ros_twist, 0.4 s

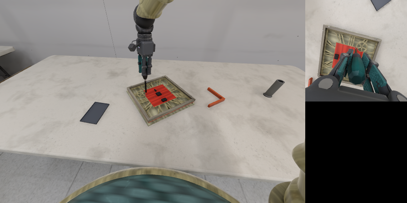R 671 110 955, -8 3 -100, 84 55 -5, 27. Base. Head 6 44. Camera 131 9 1258, 71 8 -70, 11 -99 0

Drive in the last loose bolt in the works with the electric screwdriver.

twist: {linear: {x: 0.066, y: 0.019, z: -0.023}, angular: {x: -0.05, y: 0.49, z: 0.00}}
gripper: {position: 0.001}
cmd_vel: {linear: {x: 0.000, y: 0.000}, angular: {z: 0.000}}
head: {pan: 0.00, tilt: 0.00}
